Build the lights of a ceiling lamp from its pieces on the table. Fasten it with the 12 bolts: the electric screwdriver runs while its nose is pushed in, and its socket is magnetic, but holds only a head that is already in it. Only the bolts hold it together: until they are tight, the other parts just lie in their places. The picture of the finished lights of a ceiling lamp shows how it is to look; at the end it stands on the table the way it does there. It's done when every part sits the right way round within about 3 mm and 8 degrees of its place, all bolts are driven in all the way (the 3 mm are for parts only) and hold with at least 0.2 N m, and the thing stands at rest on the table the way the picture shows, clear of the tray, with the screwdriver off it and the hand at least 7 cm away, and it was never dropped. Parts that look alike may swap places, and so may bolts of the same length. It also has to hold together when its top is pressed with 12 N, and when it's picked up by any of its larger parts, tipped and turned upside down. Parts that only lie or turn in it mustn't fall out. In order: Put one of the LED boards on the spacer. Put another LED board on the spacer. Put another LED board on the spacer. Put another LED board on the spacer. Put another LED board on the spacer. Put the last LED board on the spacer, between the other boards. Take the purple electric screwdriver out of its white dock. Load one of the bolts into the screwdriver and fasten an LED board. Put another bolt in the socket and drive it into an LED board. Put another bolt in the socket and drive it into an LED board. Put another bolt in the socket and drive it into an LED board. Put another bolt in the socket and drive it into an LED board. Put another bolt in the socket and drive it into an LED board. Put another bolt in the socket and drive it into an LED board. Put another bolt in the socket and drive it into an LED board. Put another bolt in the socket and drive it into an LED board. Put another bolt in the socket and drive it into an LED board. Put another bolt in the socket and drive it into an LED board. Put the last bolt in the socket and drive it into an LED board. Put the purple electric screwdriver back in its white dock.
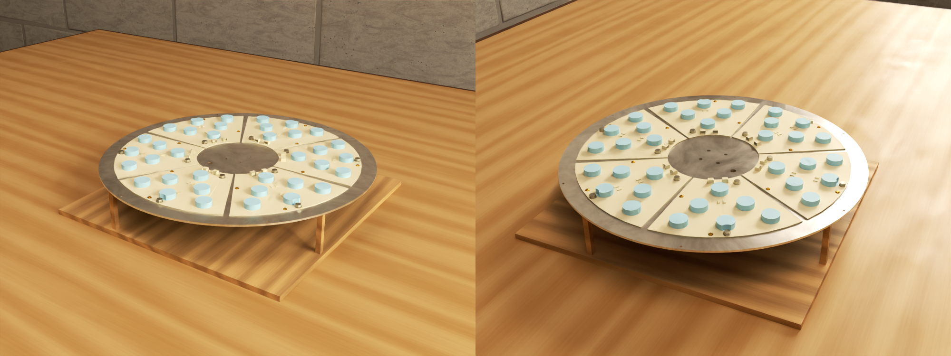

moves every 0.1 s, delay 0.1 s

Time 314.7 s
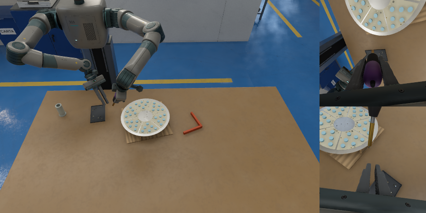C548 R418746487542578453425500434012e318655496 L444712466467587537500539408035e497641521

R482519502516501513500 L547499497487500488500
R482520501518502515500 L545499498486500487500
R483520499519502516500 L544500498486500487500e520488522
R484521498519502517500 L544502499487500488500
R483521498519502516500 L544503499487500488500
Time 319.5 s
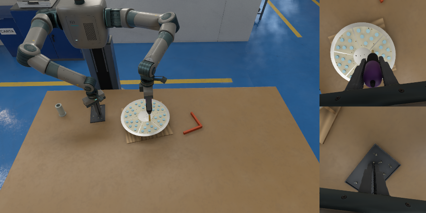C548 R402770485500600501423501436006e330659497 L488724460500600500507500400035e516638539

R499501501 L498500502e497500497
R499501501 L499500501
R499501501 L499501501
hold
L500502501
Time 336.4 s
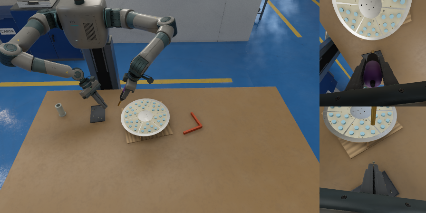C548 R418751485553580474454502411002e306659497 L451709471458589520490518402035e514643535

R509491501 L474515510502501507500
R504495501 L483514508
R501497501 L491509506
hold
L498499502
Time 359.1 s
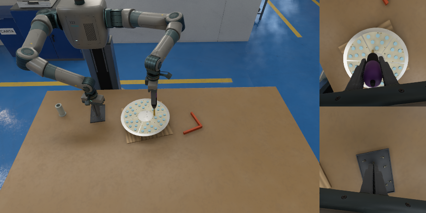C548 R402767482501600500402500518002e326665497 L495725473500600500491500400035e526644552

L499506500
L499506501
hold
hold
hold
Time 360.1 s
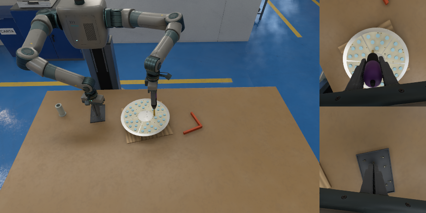C548 R402767482501600500402500518002e326665497 L495726473500600500491500400035e526644551

L499507502
hold
hold
hold
hold
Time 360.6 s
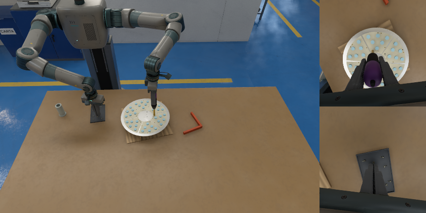C548 R402767482501600500402500518002e326665497 L495727473500600499491499400035e526644551

hold
hold
hold
hold
hold
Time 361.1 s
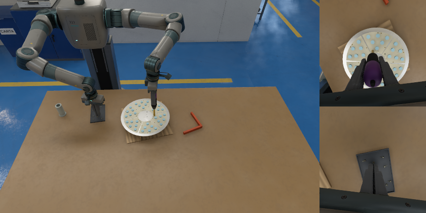C548 R402767482501600500402500518002e326665497 L495727473500600499491499400035e526644551

hold
hold
hold
L499503502
L500487501
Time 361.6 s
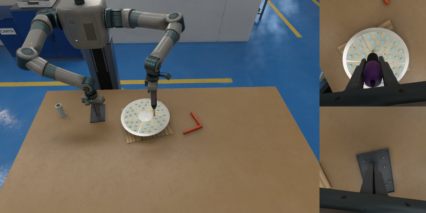C548 R402767482501600500402500518002e326665497 L495727473500600499492499400035e526644552

L500468501e498488501
L499464501
L496472502
L495487503
R499499501
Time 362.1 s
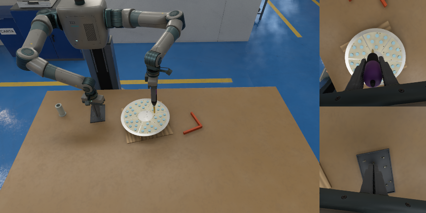C548 R402767482500600500402500518002e326665497 L495718473500600499491499400035e526641553

hold
hold
hold
hold
hold
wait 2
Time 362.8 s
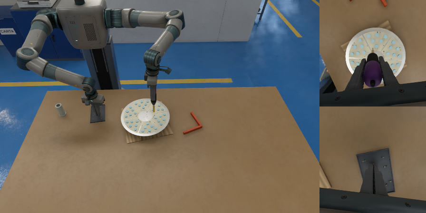C548 R402767482500600500402500518002e326665497 L495718473500600499491499400035e526641553

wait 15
R499497501 L497497501
R500493501499498499500 L490494502
R502488502497496498500 L481490502
R505484503494491495500 L469487501502501502500
R508481505491485493500 L459486499504501504500e484491478
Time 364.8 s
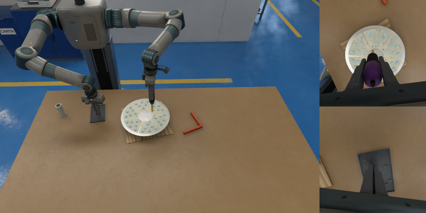C548 R403765482502600498401502515002e325664497 L491716474500600499491499400035e526640552

R511481505487480491500 L452487496507502506500
R514482506484477490500 L449487494509502508500
R515484506482476490500 L449487492511503511500
R515486506481475491500 L450488492512503513500e470501462
R515487505480476493500 L451489492513504514500
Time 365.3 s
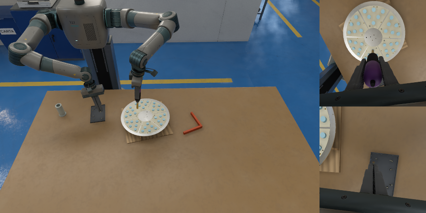C548 R408758484518596479403515481002e320657496 L470711471488598513487511401035e517637541

R516487505479476494500 L451490493513504514500
R517487505478477495500 L451491493512503513500
R519486505478478495500 L452493494512503512500e466512467
R519487504479481496500 L452498497510503511500
R518487503483485497500 L455504500508502509500
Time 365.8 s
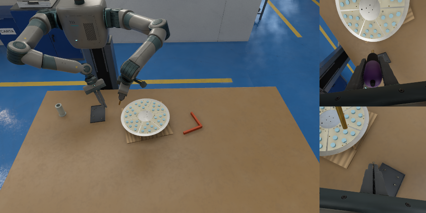C548 R416752485536584459417509444002e319655496 L449708468471590533478528406035e503640526

R516489503488490498500 L464511505506501507500
R512491503 L476515508e491513491
R506495503497498500500 L486514509502500503500
L492509507
L495504505
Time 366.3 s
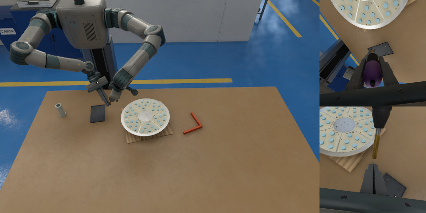C548 R422749486543577453425502434002e322656497 L437714470464584540474532409035e497646520

hold
hold
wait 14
R499498501
R497495502
R496493503
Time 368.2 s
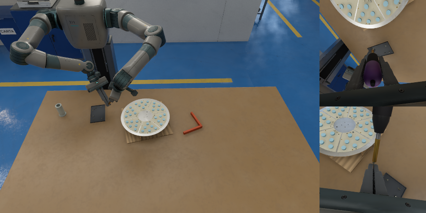C548 R422749486543577453425502434002e323656497 L436715471464584540474532409035e497647520

hold
R498495502
hold
hold
hold
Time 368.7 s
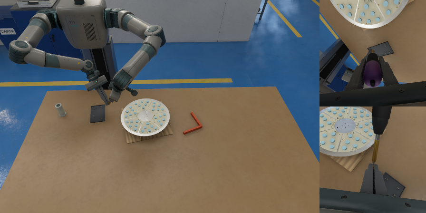C548 R421747486543577453425502434002e322654497 L436715471464584540474532409035e497647520

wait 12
R499499500
R499498500
R500497500
hold
R500497501
R500498501
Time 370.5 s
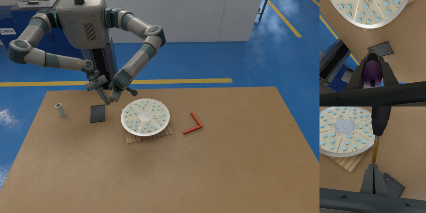C548 R422746486543577453425502434002e322653497 L436715471464584540474532409035e497647520

R500497501
hold
R500497500
R499497500
hold
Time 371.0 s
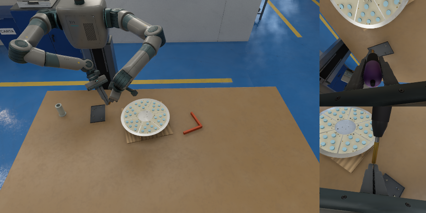C548 R422746486543577453425502434002e322653497 L436715471464584540474532409035e497647520

hold
hold
hold
hold
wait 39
R500499501499500500510
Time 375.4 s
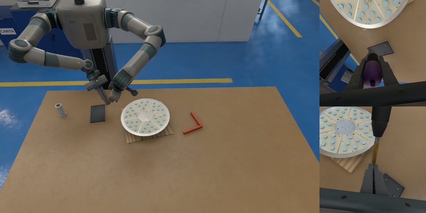C548 R422745486543577453425502434002e322653497 L436715471463584540474532409035e497647520

hold
L499497501
R495499504501500500500 L502493499
R491499508 L505488497499500499500
R484501513507501502500 L515487497498500498500
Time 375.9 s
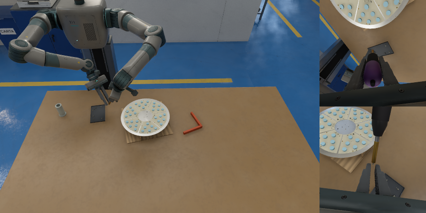C548 R421745486543577453425501434012e322653497 L436714470464584540474532409035e497647520

R479504518513503505496 L525488500496500496500e508491508
R475508519521506509500 L536492506493500494500
R473510520526507512500 L542496512491500492500
R473511518529508513500 L545499516489500490500e531488531
R475512516529509514500 L545501518488500488500
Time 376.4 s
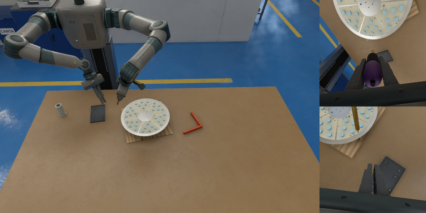C548 R412749493531591472420509441006e319646497 L450712471471590532477525406035e504643526

R476513515529510515500 L544501519487500487500
R476514514529510516500 L544501519486500487500e530492538
R476515515529510517500 L546502520487500488500
R476515516528509517500 L546502522487500488500
R476517517527509518500 L545505522489500490500
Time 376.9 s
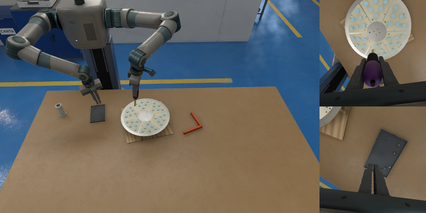C548 R402756499508599512409512459006e321648497 L471714479489599511480509402035e519638543

R476519517525509518500 L541509519491500491500e523507535
R480519515521507516500 L533514513494500494500
R484518511515505512500 L522517508
R489516507508503507500e514521502 L512516505
R494513504503501504500 L505513504
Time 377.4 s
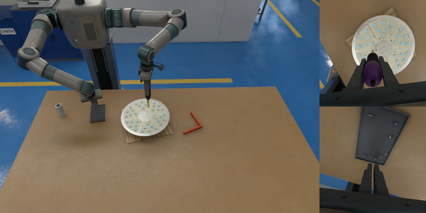C548 R393764505489589544404502472006e327665497 L487720485499600500481500402035e529642558

R497508503 L501506503
hold
hold
hold
hold
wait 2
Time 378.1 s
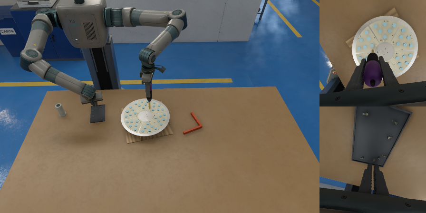C548 R392767506487588545404500473006e329667497 L488723485499600500481500402035e530643559

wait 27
R499501501500501499500 L499498501
R499503501500502499500 L499499501
R499505501500502500500
R499505501500502500500 L499499501
R499504501 L499499501499500499500
R499502500 L499500501
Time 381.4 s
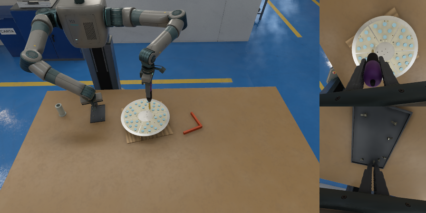C548 R393769506489588546403501475006e329669497 L488723485499600500481500402035e530643559

R498501500
R498501500 L499500501
hold
R500501500 L499501501
hold
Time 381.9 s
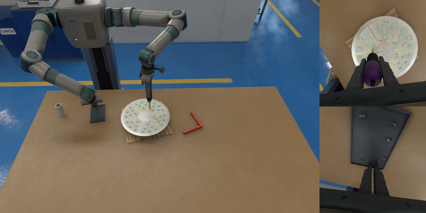C548 R392770505489588546403501475006e328670497 L488724485500600499481499402035e530643558

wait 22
R500500500
L499498501
R501499500 L499497501
hold
R500499501
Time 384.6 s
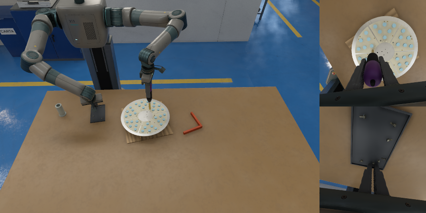C548 R393770505489588546403501475006e329670497 L488724485500600499481499402035e530643558

L499499502
hold
R499500501 L499501502
L499502501
R500500500
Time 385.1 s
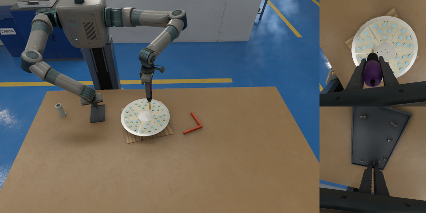C548 R393770505489588546403501475006e329670497 L488724485500600499481499402035e530643559

L500502501
hold
hold
hold
R499500501
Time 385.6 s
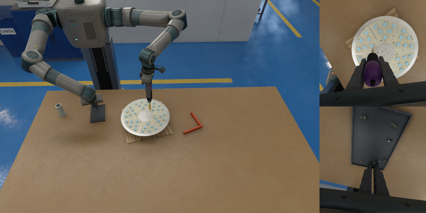C548 R393770505489588546403501475006e329670497 L488724486500600499481499402035e530643559

hold
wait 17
R499499501 L499501501
R498498501 L498504501
R498497501 L498506501
R498498501 L499506500
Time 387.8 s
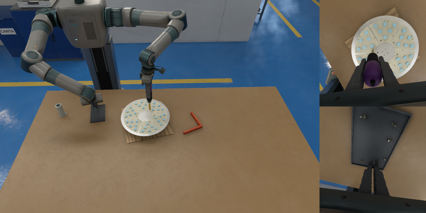C548 R393770505489588546403501475006e329670497 L488725486500600499481499402035e530644559

L499506500
R499501501 L500505501
hold
L500505502
R500500500
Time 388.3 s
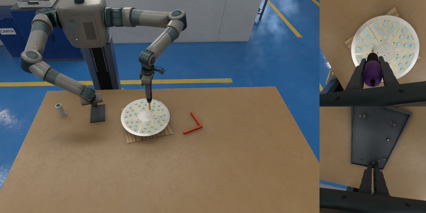C548 R392770505489588546403501475006e329670497 L488726485500600499481499402035e530644558

L499506502
hold
R499500501 L500506501
hold
L500506501
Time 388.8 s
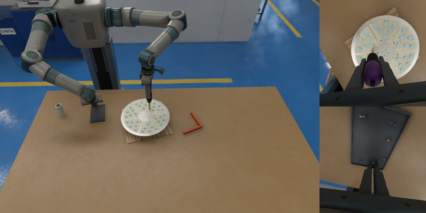C548 R392770505489588546403501475006e329670497 L487726486500600499481499402035e530644558

hold
hold
L500506501
hold
hold
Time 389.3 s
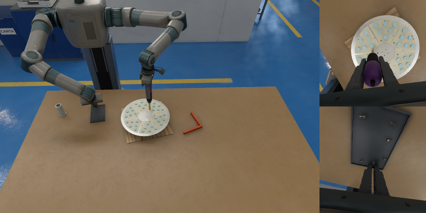C548 R392770505489588546403501475006e329670497 L488726485500600499481499402035e530644558

hold
hold
hold
hold
hold
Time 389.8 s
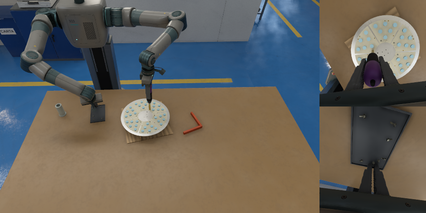C548 R392770505489588546403501475006e329670497 L488727485500600500481499402035e530644558

hold
hold
hold
L500504501500501500500
L499489501
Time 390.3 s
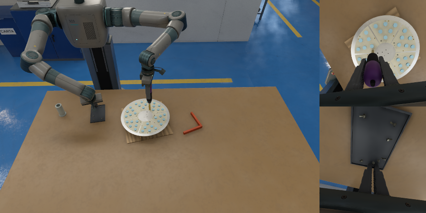C548 R392770505489588546403501475006e328670497 L488727485500600500481499402035e530644558

L498468501
L496463502e498486501
L495472502
L495487502
hold
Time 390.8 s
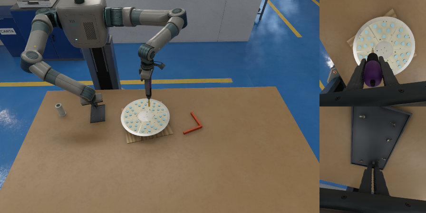C548 R392770505489588546403501475006e328670497 L487717486500600499480499402035e530641559

hold
hold
hold
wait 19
R499500501500499500497
hold
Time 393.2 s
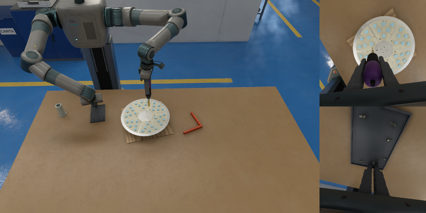C548 R392770505489588546403501475004e328670497 L487717486500600500480500402035e530641559

hold
hold
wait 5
R500498501
R500496501
R500492501
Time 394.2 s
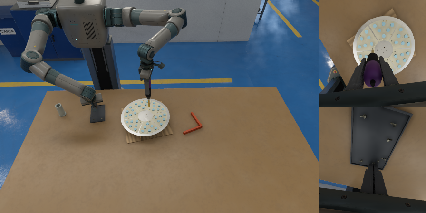C548 R392770505488588546403501474002e329670497 L487717486500600500480500402035e530641559

R500490501
R500489501
R499491501e502494500
R499494501
hold
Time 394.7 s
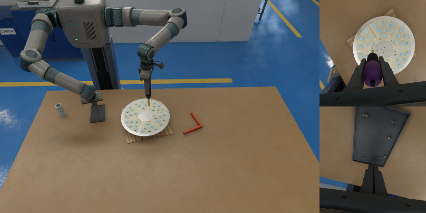C548 R393766505488588546403501474002e328668497 L487717486500600500480499402035e530641559

hold
hold
hold
hold
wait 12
R500495501499500499500 L496495501
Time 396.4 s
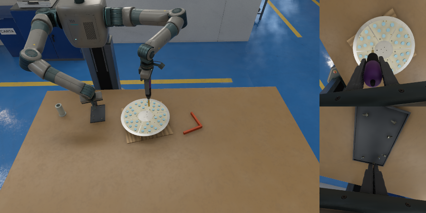C548 R393766505488588546403501474002e329667497 L487717486500600500480500402035e530640559

R501488500498498497500 L489492501
R506481497494495491500 L477488499500499501500
R513477493489489484500 L465486496502496503500
R519478488484484478500e478476498 L456484493504492506500
R524482484479480474500 L452483491506488510500e481490472
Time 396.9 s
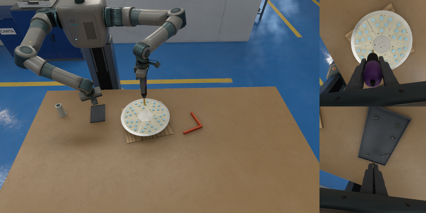C548 R396760503496593537407510466002e324662497 L478714485497600501483500401035e528639556

R526486482476478473500 L452482489507484512500
R527486482474477474500 L453483488509482514500
R528487483472477476500 L452486488511481514500
R530487482470477477500 L452487487512481514500e480502472
R532487481470478479500 L453489488512482513500
